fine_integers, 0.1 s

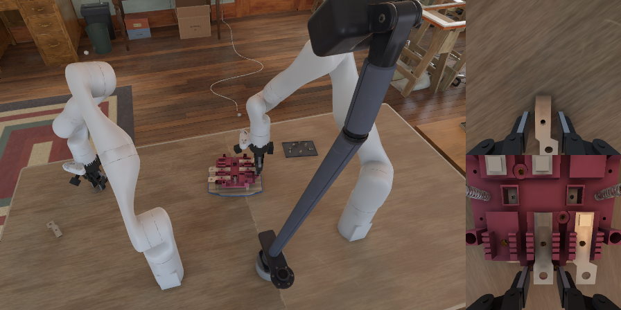R 375 -72 83, 0 -1 -100, 97 -25 0, 34. L 503 574 25, -2 2 -100, 59 81 0, 33. Camera -408 223 989, 68 -17 -71, -25 -97 -1
37505,-7245,8297,24765,19207,-124,3444,50276,57374,2455,-9580,-29631,-140,3284

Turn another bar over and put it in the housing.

37528,-7256,8324,24769,19204,-119,3442,50265,57362,2346,-9578,-29625,-136,1395
